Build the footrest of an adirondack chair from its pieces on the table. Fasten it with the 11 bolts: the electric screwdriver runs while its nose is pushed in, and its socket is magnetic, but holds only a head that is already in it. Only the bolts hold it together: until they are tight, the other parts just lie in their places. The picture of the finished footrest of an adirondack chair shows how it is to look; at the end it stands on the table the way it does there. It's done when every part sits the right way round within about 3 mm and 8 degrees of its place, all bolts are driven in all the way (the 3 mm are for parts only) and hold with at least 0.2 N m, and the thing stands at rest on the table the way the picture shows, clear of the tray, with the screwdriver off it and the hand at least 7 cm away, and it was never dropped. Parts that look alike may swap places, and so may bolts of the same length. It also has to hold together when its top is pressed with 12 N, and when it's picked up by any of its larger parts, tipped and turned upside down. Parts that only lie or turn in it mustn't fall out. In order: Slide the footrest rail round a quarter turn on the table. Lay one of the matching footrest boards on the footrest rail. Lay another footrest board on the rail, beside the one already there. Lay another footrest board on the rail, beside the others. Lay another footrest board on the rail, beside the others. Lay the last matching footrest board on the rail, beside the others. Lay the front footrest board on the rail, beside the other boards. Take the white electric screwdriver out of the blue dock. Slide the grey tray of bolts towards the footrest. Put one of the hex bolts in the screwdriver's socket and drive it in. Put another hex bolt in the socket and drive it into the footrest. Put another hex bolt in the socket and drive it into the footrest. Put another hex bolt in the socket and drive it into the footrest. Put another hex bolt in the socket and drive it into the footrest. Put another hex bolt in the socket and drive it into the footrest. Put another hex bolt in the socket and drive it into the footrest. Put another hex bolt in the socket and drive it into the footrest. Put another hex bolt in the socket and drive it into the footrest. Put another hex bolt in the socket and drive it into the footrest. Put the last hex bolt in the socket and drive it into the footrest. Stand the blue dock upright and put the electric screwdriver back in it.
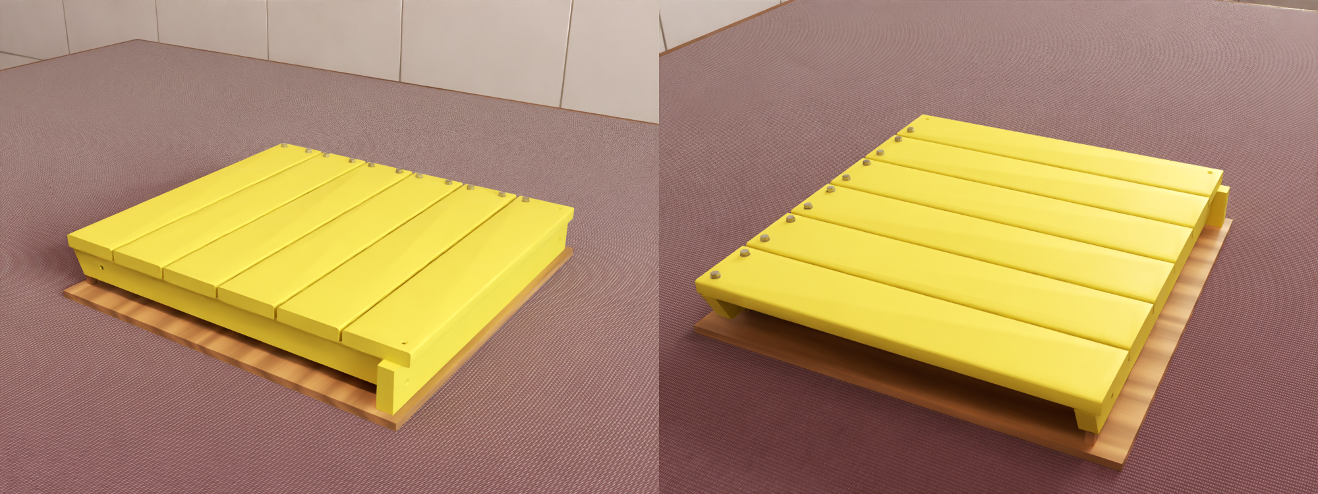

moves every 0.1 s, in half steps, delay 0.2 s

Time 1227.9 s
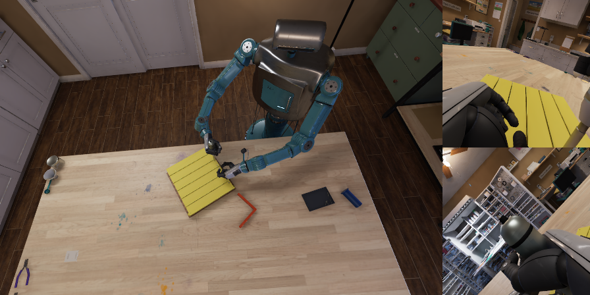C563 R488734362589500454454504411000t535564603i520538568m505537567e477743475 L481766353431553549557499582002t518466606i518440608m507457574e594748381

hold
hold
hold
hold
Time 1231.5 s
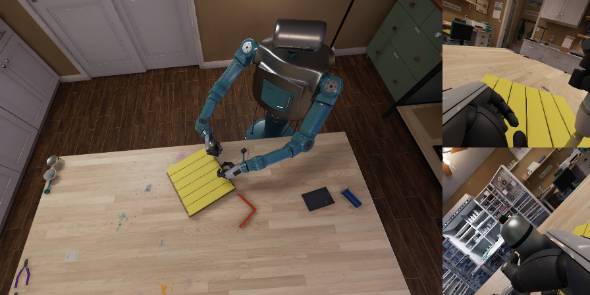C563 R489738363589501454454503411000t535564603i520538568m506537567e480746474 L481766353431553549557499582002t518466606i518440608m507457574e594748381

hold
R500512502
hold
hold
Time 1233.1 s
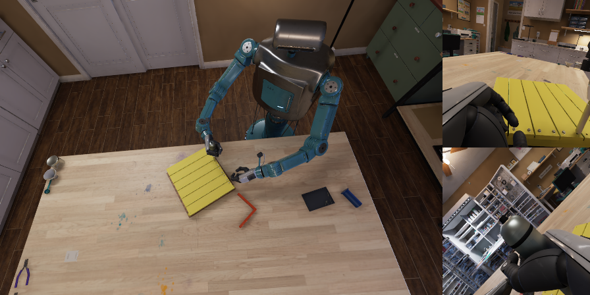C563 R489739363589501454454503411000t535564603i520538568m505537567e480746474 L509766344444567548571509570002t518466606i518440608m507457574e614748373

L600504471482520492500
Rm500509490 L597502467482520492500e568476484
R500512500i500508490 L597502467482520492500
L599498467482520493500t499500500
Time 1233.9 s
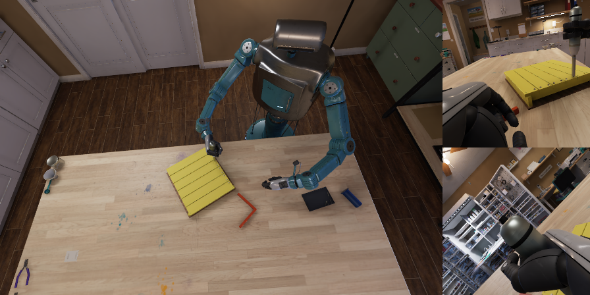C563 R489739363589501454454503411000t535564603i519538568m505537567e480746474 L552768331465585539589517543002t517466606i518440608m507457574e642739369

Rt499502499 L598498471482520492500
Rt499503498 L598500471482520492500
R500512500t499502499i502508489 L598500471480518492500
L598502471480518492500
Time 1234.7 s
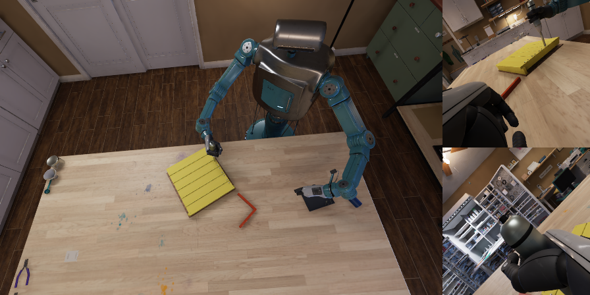C563 R489739363589502454454503411000t535564603i520538568m506537567e480746474 L592768318482596521598515514002t517466606i518440608m507457574e659729370

L598504469480518492500e522470499
L596504472482520492500
L587508476484518491500
R500512500 L572516481484514493500
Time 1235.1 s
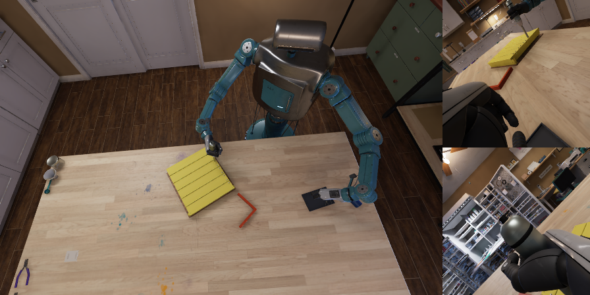C563 R489739363589502454454503411000t535564603i520538568m505537567e480746474 L613769312490599509599510499002t517466606i518440608m507457574e663723370

L556522486489510494500
Ri501508490 L541522489493508495500
R500512500 L521520492495504497500
L507518494
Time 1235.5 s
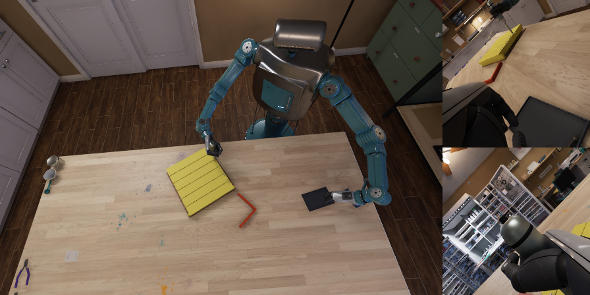C563 R489740363589502454454503411000t535564603i520538568m505537567e480746474 L626773308494600501599506490002t517466606i518440608m507457574e664722370

L502514498
hold
R498512502
hold
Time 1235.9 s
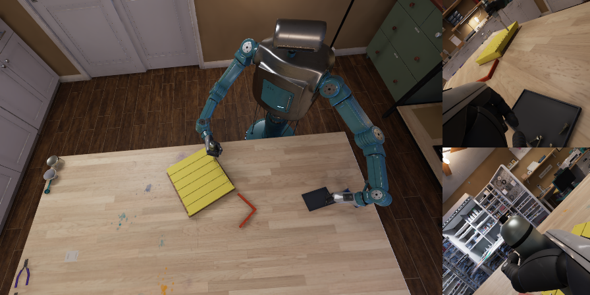C563 R489740363589502454454503411000t535564603i520538568m505537567e481746474 L627776308494600500599506489002t517466606i518440608m507457574e663723370

R500512500m500509490
hold
hold
hold
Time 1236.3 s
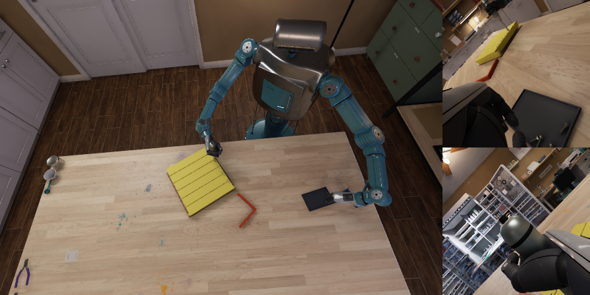C563 R489740363589502454454503411000t535564603i520538568m505537567e481746474 L627775308494600500599506489002t517466606i518440608m507457574e663723370

hold
hold
Ri501508490
R498512500
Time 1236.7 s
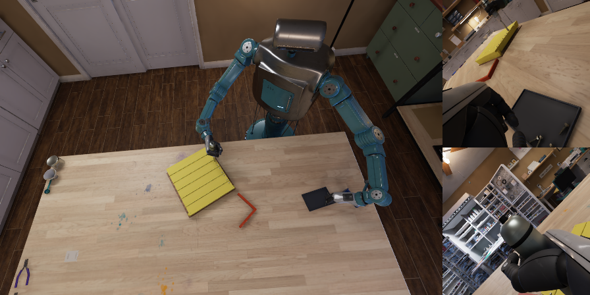C563 R489740363589502455455503411000t535564603i520538568m505537567e481746474 L627775308494600500599506489002t517466606i518440608m507457574e663723370

Rm501510491
hold
hold
hold
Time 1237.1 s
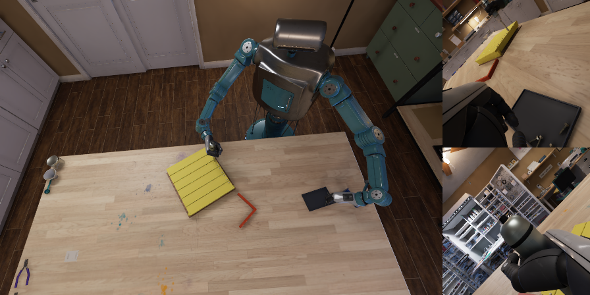C563 R489740363589502454454503411000t535564603i520538568m506537567e481746474 L627775308494600500599506489002t517466606i518440608m507457574e663723370

Rm500509490
hold
Rm499509490
hold
hold
hold
hold
hold
hold
hold
hold
hold
hold
hold
hold
hold
hold
hold
hold
Rm500509490
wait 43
Rm500509489
hold
hold
hold
hold
Rm500509490
hold
hold
hold
hold
hold
hold
hold
L498506500
L498512500
L495524503502502498500
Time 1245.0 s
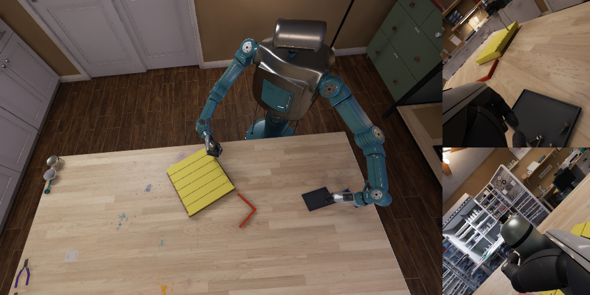C563 R489740363589502454454503411000t535564603i520538568m506537567e481746474 L627775308494600500599506489002t517466606i518440608m507457574e663723370

L493534506
L493540506
L496540503
L496534503
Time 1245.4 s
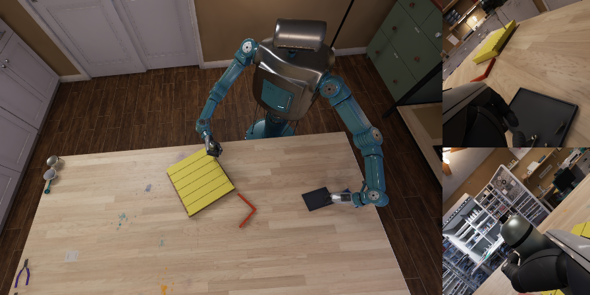C563 R489740363589502454454503411000t535564603i520538568m506537567e481746474 L626781309495600501599505488002t517466606i518440608m507457574e662726370

Rm500510491 L498526500
L498518500
L498510498
hold
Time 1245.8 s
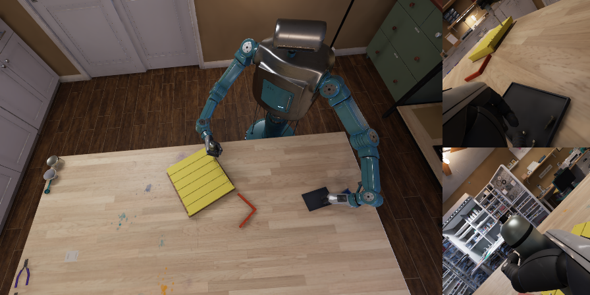C563 R489740363589502454454503411000t535564603i520538568m506537567e481746474 L626787309495600501599505488002t517466606i518440608m507457574e660728370

L500502500
hold
hold
Rm500509490
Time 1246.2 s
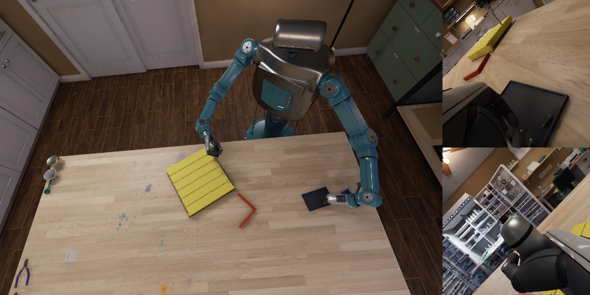C563 R489740363589502454454503411000t535564603i520538568m506537567e481746474 L626788309495600501599505488002t517466606i518440608m507457574e660729370

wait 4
L498504498
L498508498
L498512498
L498512498
L498512498
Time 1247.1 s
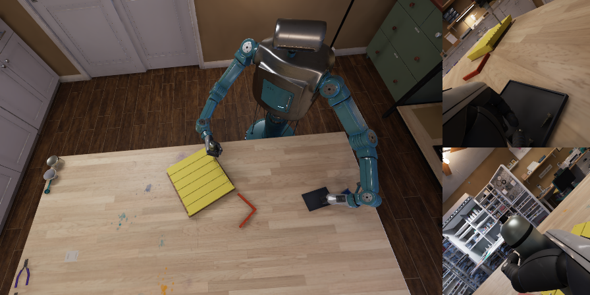C563 R489740363589502454454503411000t535564603i520538568m506537567e481746474 L625790309495600501599505488002t517466606i518440608m507457574e659729370

L500512500502502498500
L500512500
L500502498500500500500t500501501
R500514500
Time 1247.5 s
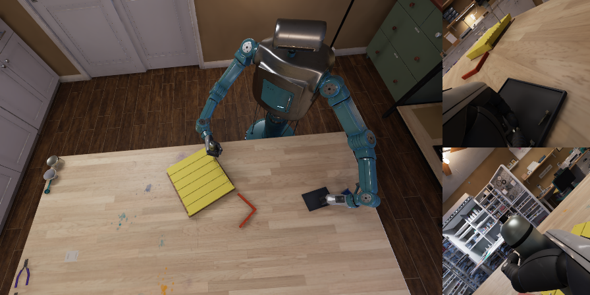C563 R489740363589502454454503411000t535564603i520538568m506537567e481746474 L625791309496600501599504488002t517466606i518440607m507457574e657729369

Lt500501501
hold
Lt500501501
hold
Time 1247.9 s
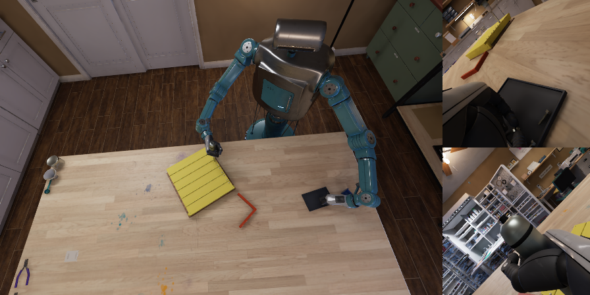C563 R489740363589502454454503411000t535564603i520538568m506537567e481746474 L625791309496600501599504488002t518466606i518440607m507457574e658729370

Rm499509490
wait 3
Lt500498500i500503500
Lt500499500i500501500
Rm500509490 Lt500496499i500503499m500500497
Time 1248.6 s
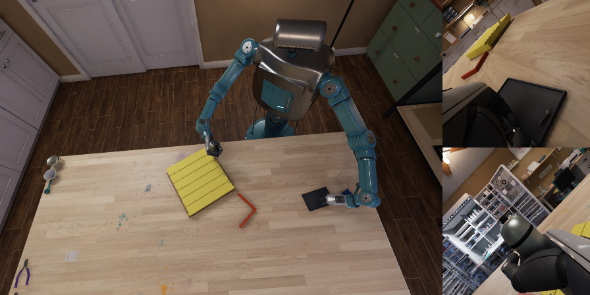C563 R489740363589502454454503411000t535564603i520538568m505537567e481746474 L625791309496600501599504488002t518466606i518441608m507457574e658729370

Lt501495498i501504498
L498504500t500496498m500500497
L498506500t500497499m500500497
Lt500499500i500501500m500500497
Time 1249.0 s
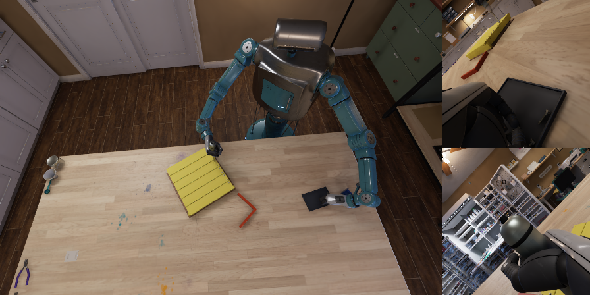C563 R489740363589502454454503411000t535564603i520538568m505537567e481746474 L626791309496600501599504488000t518462605i519444606m507457571e658729370

L500506500m500500497
Lm500500497
Lt500499500m500499498
L500508500i500502500
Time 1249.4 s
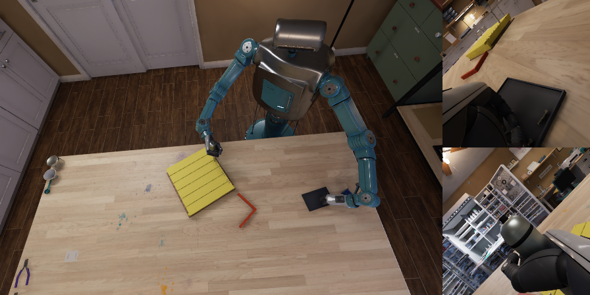C563 R489740363589502454454503411000t535564603i520538568m505537567e481746474 L625791309496600501599504488000t518461605i519444606m507456567e658730370

hold
Rm501509490
hold
hold
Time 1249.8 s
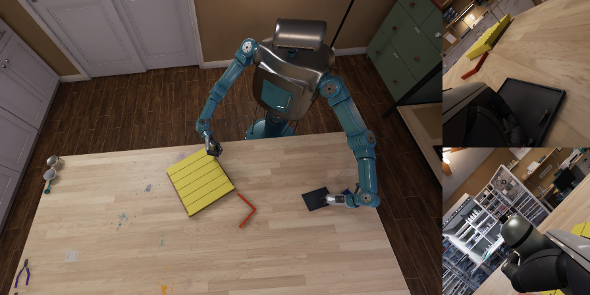C563 R489740363589502454454503411000t535564603i520538568m505537567e481746474 L625791309496600501599504488000t518461605i519445606m507456566e658730370

hold
hold
hold
Rm499509489
hold
hold
Rm500509490
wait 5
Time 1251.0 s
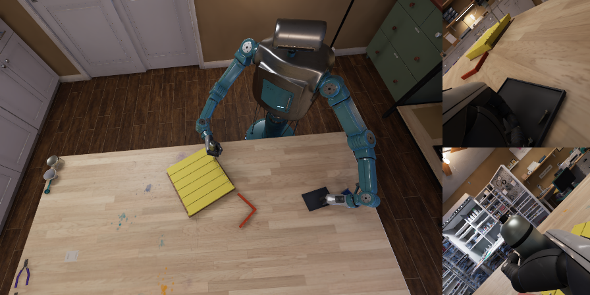C563 R489740363589502454454503411000t535564603i520538568m505537567e481746474 L625791309496600501599504488000t518461605i519445606m507456566e658730370

hold
hold
Le473534506
hold
